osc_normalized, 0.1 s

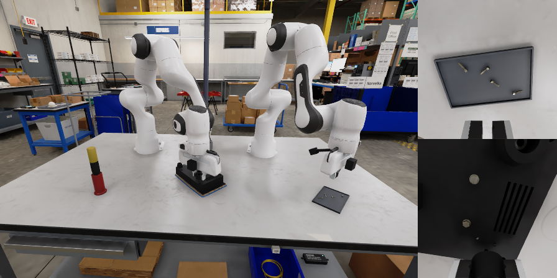R 469 12 72, 1 1 -100, 57 82 1, 26. L 489 542 108, 0 0 -100, -64 77 0, 8. Camera 1169 94 487, -94 -6 -34, -6 100 1

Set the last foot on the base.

[0.001, 0.000, -0.017, 0.000, 0.000, 0.000, 0.97, 0.000, 0.001, 0.000, 0.000, 0.000, 0.000, 0.77]
